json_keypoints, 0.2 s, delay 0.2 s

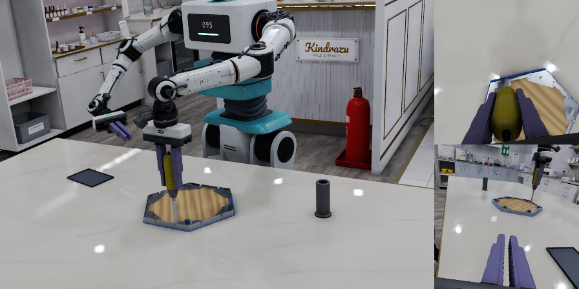R 361 -260 91, 17 96 -23, 98 -18 0, 8. L 617 298 141, 1 0 -100, 20 -98 0, 34. Base. Camera 1464 1359 721, -66 -68 -34, -70 71 -7
{"right": {"points": [340.9, -375.4, 119.0, 347.7, -258.0, 91.3, 375.2, -262.9, 91.3]}, "left": {"points": [615.9, 297.7, 261.3, 622.0, 271.4, 141.3, 611.1, 324.0, 141.2]}, "base": [0.0, 0.0, 0.000]}

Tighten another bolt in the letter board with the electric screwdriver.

{"right": {"points": [340.8, -375.2, 118.9, 346.9, -257.8, 90.9, 375.4, -262.8, 90.9]}, "left": {"points": [615.5, 296.8, 261.2, 615.1, 275.8, 141.1, 617.5, 319.7, 141.4]}, "base": [0.1, 0.0, 0.000]}
